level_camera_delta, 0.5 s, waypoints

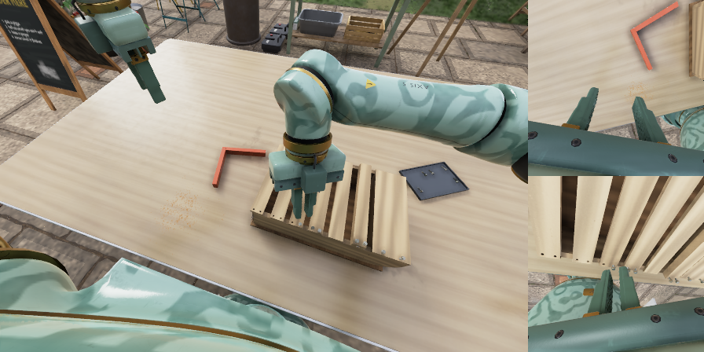R 74 340 144, 7 92 -38, 98 0 18, 11. L -215 214 338, 0 100 -1, 67 -1 -74, 49. Base. Head 18 57. Camera 459, 0 84 55, 100 0 0

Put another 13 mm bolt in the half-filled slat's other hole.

R562488566518500504500 L500500500 B500500500
